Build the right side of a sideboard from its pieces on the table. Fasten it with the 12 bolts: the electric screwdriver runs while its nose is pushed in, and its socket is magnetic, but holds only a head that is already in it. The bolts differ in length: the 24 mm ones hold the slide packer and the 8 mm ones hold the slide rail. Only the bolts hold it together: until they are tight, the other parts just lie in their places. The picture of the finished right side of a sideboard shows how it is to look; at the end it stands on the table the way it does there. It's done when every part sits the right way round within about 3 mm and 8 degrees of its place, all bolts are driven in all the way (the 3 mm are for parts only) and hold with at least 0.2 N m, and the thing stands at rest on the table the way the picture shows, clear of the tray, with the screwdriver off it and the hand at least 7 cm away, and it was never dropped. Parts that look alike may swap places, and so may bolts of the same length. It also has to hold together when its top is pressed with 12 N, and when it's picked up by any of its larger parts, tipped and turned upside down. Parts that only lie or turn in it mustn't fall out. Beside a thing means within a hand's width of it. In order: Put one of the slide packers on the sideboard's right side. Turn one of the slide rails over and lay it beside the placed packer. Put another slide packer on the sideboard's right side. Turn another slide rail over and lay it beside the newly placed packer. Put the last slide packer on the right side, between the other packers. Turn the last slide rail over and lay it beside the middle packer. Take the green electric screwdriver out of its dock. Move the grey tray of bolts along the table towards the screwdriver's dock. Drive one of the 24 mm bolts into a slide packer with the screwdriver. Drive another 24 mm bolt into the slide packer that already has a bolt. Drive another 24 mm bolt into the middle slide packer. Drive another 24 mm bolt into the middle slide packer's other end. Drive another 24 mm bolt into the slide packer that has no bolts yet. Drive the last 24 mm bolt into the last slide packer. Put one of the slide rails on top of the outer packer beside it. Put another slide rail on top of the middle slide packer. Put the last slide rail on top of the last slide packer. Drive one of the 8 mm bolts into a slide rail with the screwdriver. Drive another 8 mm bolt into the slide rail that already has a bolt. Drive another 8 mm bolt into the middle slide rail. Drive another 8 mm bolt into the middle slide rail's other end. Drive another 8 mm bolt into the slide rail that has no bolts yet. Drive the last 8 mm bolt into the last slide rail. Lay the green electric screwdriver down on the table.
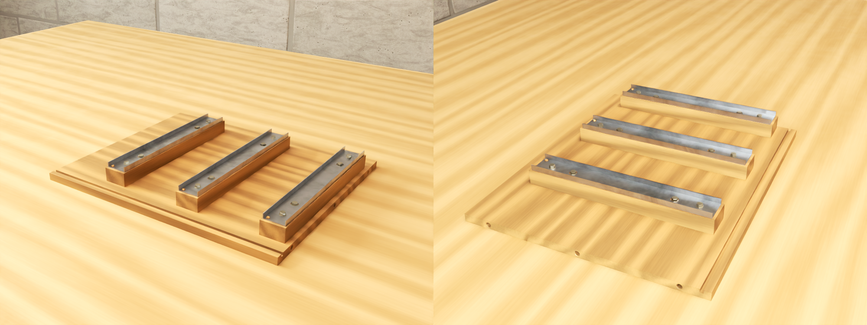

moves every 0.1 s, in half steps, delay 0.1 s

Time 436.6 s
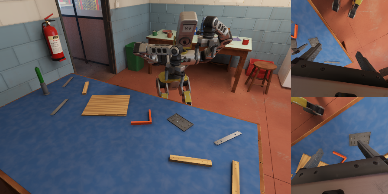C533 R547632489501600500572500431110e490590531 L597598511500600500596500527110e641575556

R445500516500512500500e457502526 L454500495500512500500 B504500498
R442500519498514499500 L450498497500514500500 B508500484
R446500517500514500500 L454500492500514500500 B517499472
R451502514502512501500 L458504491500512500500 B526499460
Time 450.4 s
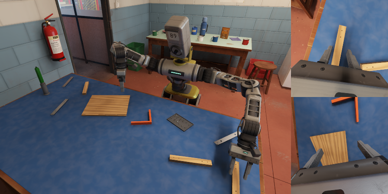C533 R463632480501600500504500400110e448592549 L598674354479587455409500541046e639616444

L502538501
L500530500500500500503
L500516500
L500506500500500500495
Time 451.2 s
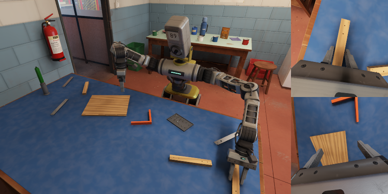C533 R463632480501600500504500400110e448592549 L598682354480587454409501541035e639619443

hold
L500500500
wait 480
L500500500500500500517
hold
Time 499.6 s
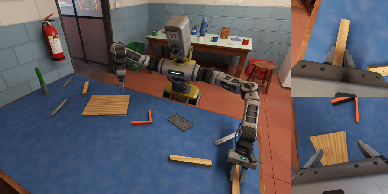C533 R463632480501600500504500400110e448592549 L598682354480587454409501541027e639619443

hold
hold
L503500503499500502500
L503498508490500505500
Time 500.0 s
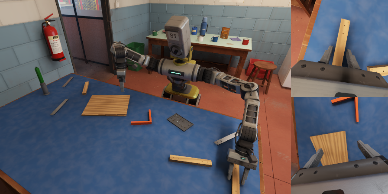C533 R463632480501600500504500400110e448592549 L598682354480586454409501542044e640619443

L507498511482500509500
L508496515478500510500e555510528
L509496518475500510500
L509496518475500510500e551520533
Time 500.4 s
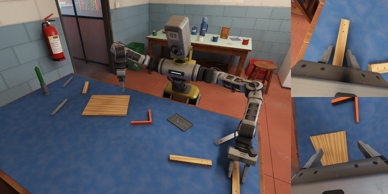C533 R463631480501600500504500400110e448591549 L600682357475578443409501541044e648620447

L505496515478500510500
L505502512484500510500
L502502510489500507500
hold
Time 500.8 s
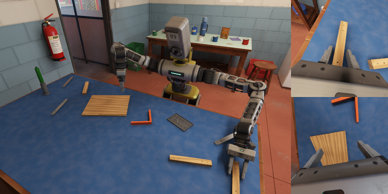C533 R463631480501600500504500400110e448592549 L601681360470567432409500541044e657623454

hold
hold
L500500500500500500491
hold
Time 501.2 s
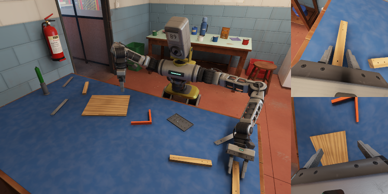C533 R463632480501600500504500400110e448592549 L601682360469566431409500541042e658624454

hold
hold
L500500500500500500465
hold
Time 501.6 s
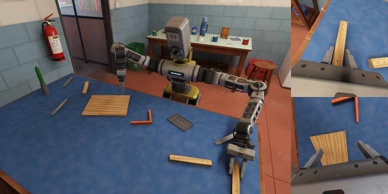C533 R463632480501600500504500400110e448592549 L601681360469566431409501541027e658624454

hold
hold
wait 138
R503500497501504498497 L500494500
R510500488503514497507 L500476500
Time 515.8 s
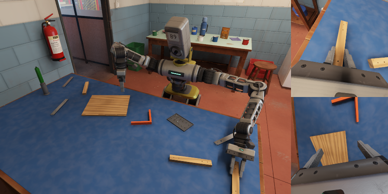C533 R463632480501600500504500400110e448592549 L601681360469566431409500541027e658624454

R521502478504528493490 L497452503e511500509
R533502468505544488494 L486432514497502497500
R541502458506554487494 L470430529497504495500
R543502453507558485500 L449448548495506490500
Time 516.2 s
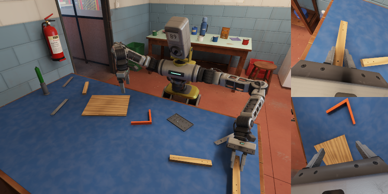C533 R469632475508600502478504403101e450591544 L599670362470565431409502542027e660624456

R543502453506560484488 L432470561493508489500
R543504455506562484500e520492467 L426478565492508488500
R543504455506560484494 L426478565493508489500
R543502453506560484500 L427476567493510489500
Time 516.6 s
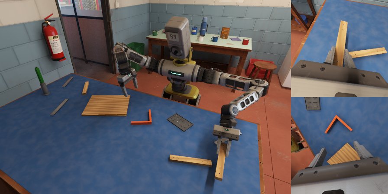C533 R478632464521598501438514423081e455590535 L584663376471564429412512546027e660622456

R544502451506560484493 L426478568493510489500e472476481
R544500451506560484500 L426478565492508488500
R543500450506560484494 L426478565492508488500
R543502450509560484500e521492478 L427478567493508489500
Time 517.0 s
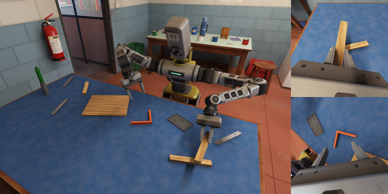C533 R488633454532595494413527459068e459589528 L568658390472562427417523551027e653617452

R542502451509562484493 L427476567493508489500
R542500451506562484500 L427476567492508488500e431460476
R540502450506560484494 L427478567492510488500
R538500449506560484500 L427478567493510489500
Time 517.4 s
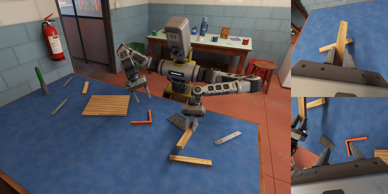C533 R497633443538591484408539504055e464588523 L552653405473560425423533554027e640610446

R538498449507560485494e528482482 L427478567493508489500e411458487
R537500450507560485500 L426476568492508488500
R535502453505556485497 L426476568492508488500
R525504464505544488500 L427478567493508489500e403466509
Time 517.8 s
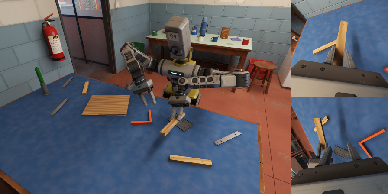C533 R507633430538587469428549549046e471585518 L534647422474558423431544557027e615599443

R518502476504530493500 L432478561492508491500
L446482548494508492500
L464488533497506495500
R500500500 L484492515
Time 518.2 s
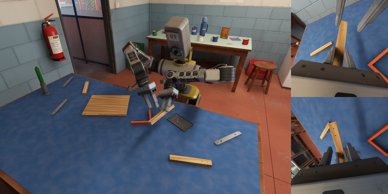C533 R509634427537586466436550559046e474584517 L523643432474557422436550558027e602595445

L496498505
R500500500500500500500
R500500500
hold
hold
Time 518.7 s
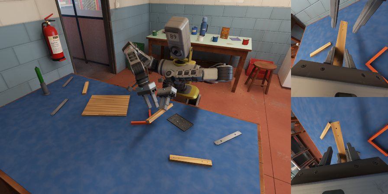C533 R509634427537586466436550559046e474584517 L521643433473557422437551559027e599594446

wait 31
R503508497
R508520494501500498497
R512532489501500498507
R514536486501498498497
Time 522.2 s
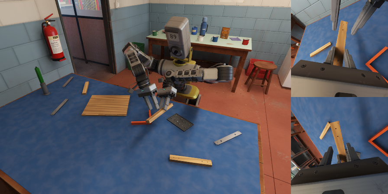C533 R510636426537586466437550559043e474585516 L521643433473557422437551559027e599594446

R515534489
R513528490
R509518492
hold
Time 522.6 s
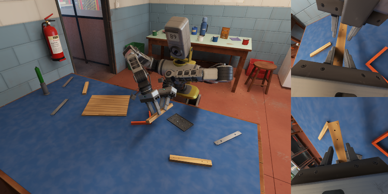C533 R513643424538586467436550558040e475588512 L521643433473557422437551559027e599594446

R500502500
R500500500500500500495
hold
R500500500
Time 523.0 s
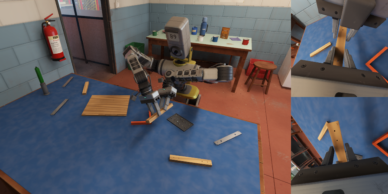C533 R513644424538586467436550559035e476589511 L521643433473557422437551559027e599594446

R500500500500500500465
hold
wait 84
L500500500500500500520
hold
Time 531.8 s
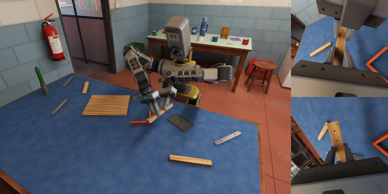C533 R513644424538586467436550559027e475589511 L521643433473557422437551559027e599594446

R499500502 L500498500
L505490512
L511478530
L522470551e503470518
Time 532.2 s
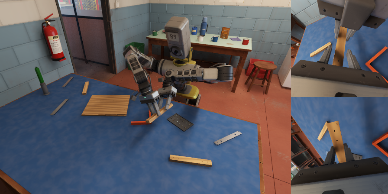C533 R513644424538586467436550559027e475589511 L522642434473557422437551559047e599593446

L535468567
L553482574
L568502568
L580514555504498498500
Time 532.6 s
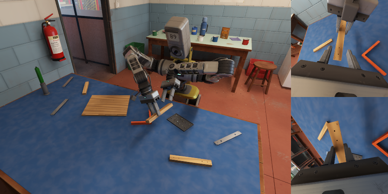C533 R513644424538586467436550559027e475589511 L529636448473556422437551559047e601587450

L588518538510500495500
R491504511500498503500 L590514506518502491500
R479510527502492507500 L588508467526502488500e641542489
R463518550505486510500 L582510447533502486500
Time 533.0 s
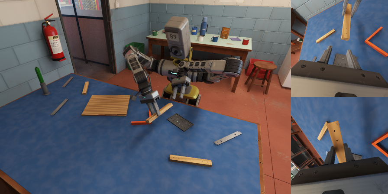C533 R512644425538587467436550558027e475589512 L548639455474562426439549562047e614588449

R450524571505480512500 L581514443534504485500
R441528581505478515500 L579522441533504486500
R440528583507478516500e452500551 L576532441532504488500
R441528581509476518500 L575538443530504486500
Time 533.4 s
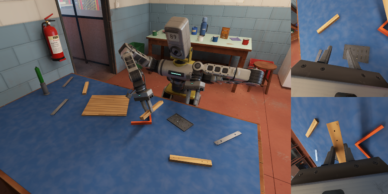C533 R502649439533591475424541550027e466587521 L566642443480581445445537575047e645604450

R440528583509476518500e452516551 L572540446530504486500
R440528583507476516500 L572544446530504486500
R440528580508478515500e453528555 L571548445529504485500
R440528580507478516500 L567552446527504486500
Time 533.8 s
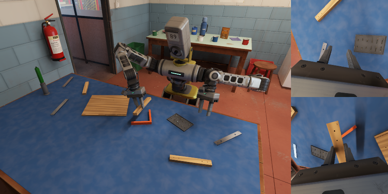C533 R489655457524596484412529537027e456589533 L582651431487593467451523584047e659616457

R438530582507476516500e461530558 L563558451526504488500
R438528582507476516500 L563562454525504490500
R438528582509478518500e464540561 L562564455523504488500
R440526580509478518500 L552554463519502490500
